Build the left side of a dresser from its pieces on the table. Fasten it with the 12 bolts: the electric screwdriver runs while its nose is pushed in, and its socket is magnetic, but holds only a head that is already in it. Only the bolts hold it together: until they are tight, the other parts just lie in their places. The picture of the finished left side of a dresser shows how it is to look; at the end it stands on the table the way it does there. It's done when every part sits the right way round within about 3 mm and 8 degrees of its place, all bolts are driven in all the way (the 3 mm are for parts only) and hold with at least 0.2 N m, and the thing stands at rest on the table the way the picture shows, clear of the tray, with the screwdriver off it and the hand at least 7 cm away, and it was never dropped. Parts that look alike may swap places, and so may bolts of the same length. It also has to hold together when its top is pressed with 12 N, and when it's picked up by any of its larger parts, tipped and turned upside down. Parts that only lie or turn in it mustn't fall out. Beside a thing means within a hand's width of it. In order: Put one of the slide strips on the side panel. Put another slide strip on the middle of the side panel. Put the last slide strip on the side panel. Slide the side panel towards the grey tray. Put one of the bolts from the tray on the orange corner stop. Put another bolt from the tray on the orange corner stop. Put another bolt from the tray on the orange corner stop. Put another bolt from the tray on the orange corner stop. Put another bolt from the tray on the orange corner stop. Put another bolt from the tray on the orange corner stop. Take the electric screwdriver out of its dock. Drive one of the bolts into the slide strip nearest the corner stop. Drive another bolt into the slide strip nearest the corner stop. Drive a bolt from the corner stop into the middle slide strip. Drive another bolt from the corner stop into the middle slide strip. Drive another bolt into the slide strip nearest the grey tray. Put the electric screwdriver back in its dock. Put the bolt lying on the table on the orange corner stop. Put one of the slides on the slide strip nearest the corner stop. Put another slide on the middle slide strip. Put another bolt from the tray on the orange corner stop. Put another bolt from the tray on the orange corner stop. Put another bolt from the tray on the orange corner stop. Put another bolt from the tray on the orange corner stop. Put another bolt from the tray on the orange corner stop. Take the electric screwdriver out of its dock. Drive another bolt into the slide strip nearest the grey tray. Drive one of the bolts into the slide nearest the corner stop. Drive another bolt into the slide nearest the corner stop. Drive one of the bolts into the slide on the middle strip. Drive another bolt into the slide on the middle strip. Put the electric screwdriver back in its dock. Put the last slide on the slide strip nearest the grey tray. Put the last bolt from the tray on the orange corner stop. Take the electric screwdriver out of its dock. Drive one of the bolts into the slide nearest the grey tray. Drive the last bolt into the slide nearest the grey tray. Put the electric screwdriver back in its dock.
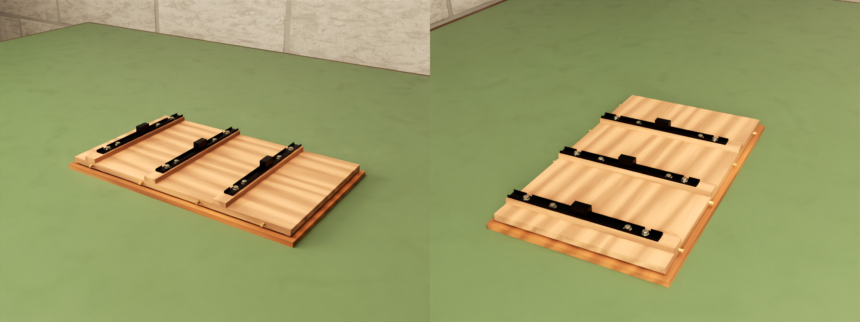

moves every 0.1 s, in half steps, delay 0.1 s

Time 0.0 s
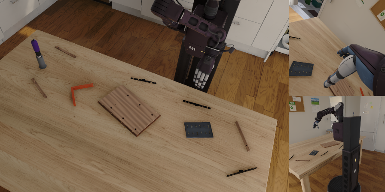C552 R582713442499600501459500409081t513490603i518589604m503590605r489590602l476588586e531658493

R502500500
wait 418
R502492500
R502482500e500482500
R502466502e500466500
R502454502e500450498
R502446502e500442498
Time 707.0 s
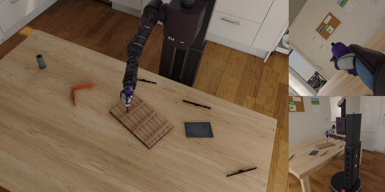C552 R502753438555487418417483447000t530552587i517529565m505526563r493523559l482524555e503771551

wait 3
Ri500509478
hold
Rm500511483
R500502498
R500506498
R500508498
R502508498
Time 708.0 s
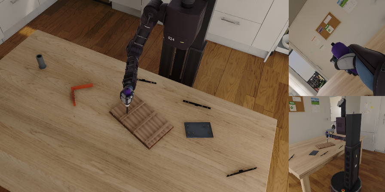C552 R502753438555487418417483447000t530552587i516529565m505527563r493523559l482524555e503771551

R502508500
R502510500i501509478
R502510500
R502510498
R502510498
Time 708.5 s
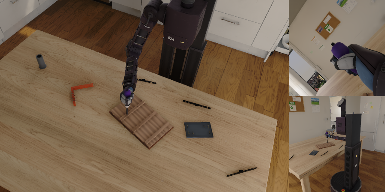C552 R502755438555487418417483447000t530552587i516529565m505527563r493523559l482524555e501770551

R502510498
R502508498
R504506498
hold
R502508498
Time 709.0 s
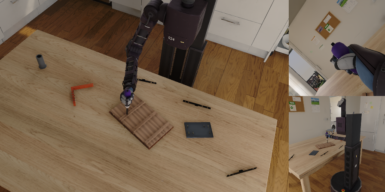C552 R502756437555487418417482447000t530552587i516529565m505527563r493523559l482525552e502770551

hold
hold
hold
Rm500511482
hold
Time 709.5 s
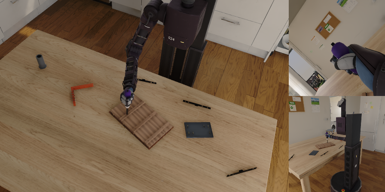C552 R502756437555488418417482447000t530552587i516529565m505527563r493523559l482525551e502770551

R502508498t499511493l500510489
hold
hold
hold
hold
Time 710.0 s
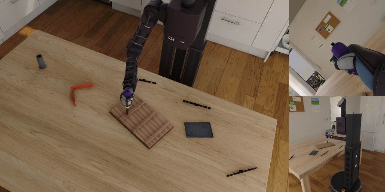C552 R502757437555488417417482447000t530552587i516529565m505527563r493523559l482525552e501770551

R502508500r499512484
hold
hold
Rt498511493
hold
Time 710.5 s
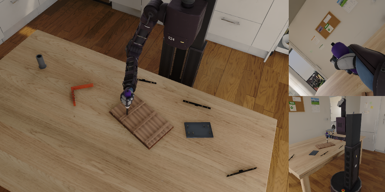C552 R502757438555488418417482447000t530552587i516529565m505527563r493523560l482525552e501770551

Rl499510489
R500508498
Ri502508478r499511483
hold
hold
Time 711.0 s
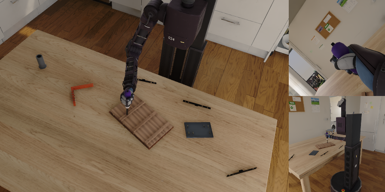C552 R502757437555488418417482447000t530552587i516529565m505527563r493523560l482525552e501770551

hold
Ri501509478
R502508498
hold
hold
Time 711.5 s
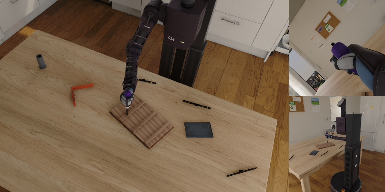C552 R502757437555488417417483447000t530552587i517529565m505527563r493523560l482525552e501770551

Rl499510490
Ri500509478
hold
hold
hold
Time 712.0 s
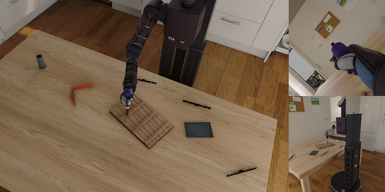C552 R502757437555488417417483447000t530552587i516529565m505527563r493523560l482526552e501770551

R502508500
Rt498511493
hold
R500506498r498511483
hold
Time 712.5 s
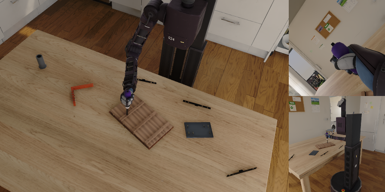C552 R502758438556488418417482447000t530552587i516529565m505527563r493523560l482526552e501770551

hold
R502508498i501509478
Rr499511482
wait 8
Rr500511482l499509489
Re484496501
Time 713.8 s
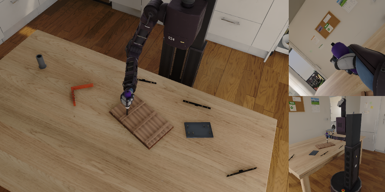C552 R502758437555488417417483447000t530552587i516529565m505527563r492523559l482526552e501770551

Ri502508478
hold
hold
hold
hold
Ri501509478
Rr499511482
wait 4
R502506500498500500500i500509478
R515502509491500509500r498511482
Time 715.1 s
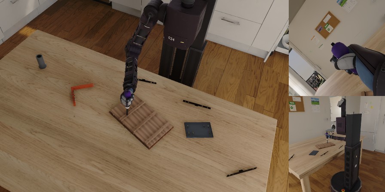C552 R502758437555488417417483447000t530552587i517529565m505527563r493523559l482526552e500770551

R534498523482500523500
R546502532475498532500
R549508536473498536500
R550514534473498536500
R550516532473500536500
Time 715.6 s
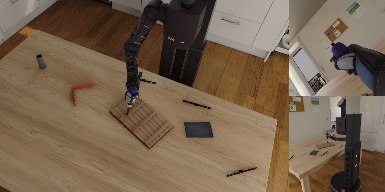C552 R509758443557488419422462451000t530552587i516529565m505527563r492523559l482526552e497769554

R536510523480500527500
R519500511489498515500i501509478r499511483
R508490503
R504484500
R504486500
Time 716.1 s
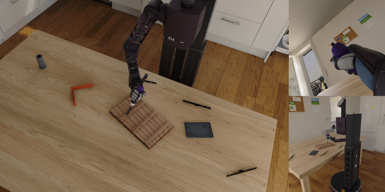C552 R516760448559487421430443457000t530552587i516529565m504527563r492523559l482526551e496768554

Rr500511483
Rl500510489
hold
hold
hold
hold
hold
Ri502509478
Rt498511492
hold
hold
hold
Rr499511483
Rt498510494i501509478
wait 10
Ri500509478
hold
Rm501511481
Rr498511483
hold
Rt499510494i501509478
hold
Rm500511482
hold
Rr499511483
hold
hold
hold
Rr500512483
hold
hold
hold
hold
hold
hold
Ri502509478
Rt498511493
Rr499511483
hold
hold
Ri501509478
hold
Rr498511483
Rm500511482
hold
hold
hold
Rl500509489
Ri500509478
Rr499512483
hold
hold
hold
Rr500512483
Ri501509478
hold
hold
hold
hold
hold
Rr499511483
Rt498511493
hold
hold
hold
Rm500511483
hold
Ri502509478
Rr498511483
hold
hold
hold
Ri501509478
hold
Rr499512483
hold
hold
hold
hold
Rr500512483
hold
hold
hold
hold
hold
hold
Ri500509478r499511483
hold
hold
hold
hold
Ri501509478
Rr498511483
hold
hold
hold
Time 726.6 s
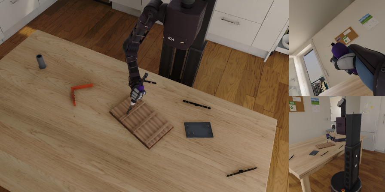C552 R517758448560487421431443457000t530552587i517529565m505527563r493523559l482526551e496768554

hold
Rr499512483
hold
hold
hold
hold
Rr500512483
Ri502509478
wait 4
Ri501509478
Rr499512483
Rm501511482
hold
hold
R502492500
R502484500r498511483
R500474500
R500470500
R502472500
R504478500
